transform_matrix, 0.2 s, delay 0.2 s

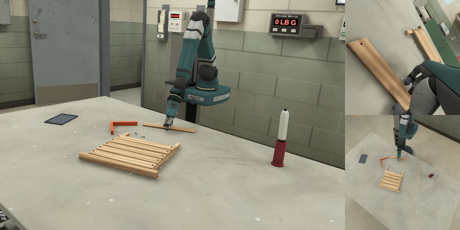R 132 -458 -2, -19 -7 -98, 40 -92 -1, 30, tips 16 16 107, 16 77 108, 6 44 74. Base. Camera 977 -1580 501, -57 77 -29, 79 60 6
matrix: 0.898 0.398 -0.186 0.132 0.391 -0.917 -0.075 -0.458 -0.200 -0.006 -0.980 -0.002; gripper: 0.030; thumb: 0.016 0.016 0.107; index: 0.016 0.077 0.108; middle: 0.006 0.044 0.074
base: 0.000 0.000 0.000

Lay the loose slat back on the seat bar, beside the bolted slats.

matrix: 0.898 0.398 -0.186 0.132 0.391 -0.917 -0.076 -0.459 -0.201 -0.005 -0.980 -0.005; gripper: 0.024; thumb: 0.016 0.021 0.106; index: 0.016 0.072 0.106; middle: 0.006 0.044 0.072
